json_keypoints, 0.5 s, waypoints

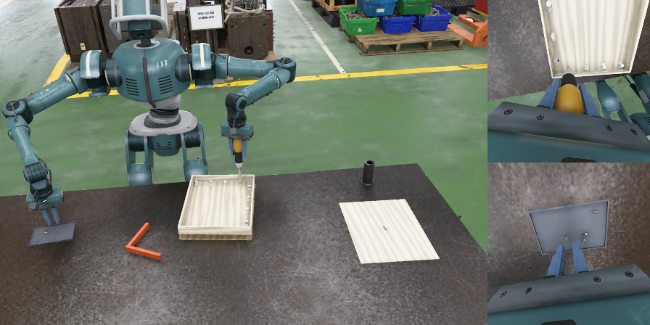R 485 -359 45, 0 0 -100, 21 -98 1, 16. L 332 325 177, 2 -1 -100, -42 -91 0, 36. Base. Camera 1708 281 1035, -84 4 -55, 7 100 -4
{"right": {"points": [484.5, -358.3, 164.9, 480.7, -341.5, 44.8, 488.4, -376.2, 45.0]}, "left": {"points": [330.1, 326.1, 297.4, 320.2, 299.6, 177.5, 343.7, 350.2, 177.3]}, "base": [0.0, 0.0, 0.000]}

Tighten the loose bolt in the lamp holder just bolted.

{"right": {"points": [484.5, -358.0, 164.7, 480.7, -341.2, 44.6, 488.4, -376.0, 44.8]}, "left": {"points": [330.1, 326.2, 297.4, 327.7, 315.8, 177.4, 336.2, 334.1, 177.4]}, "base": [0.0, 0.1, 0.000]}
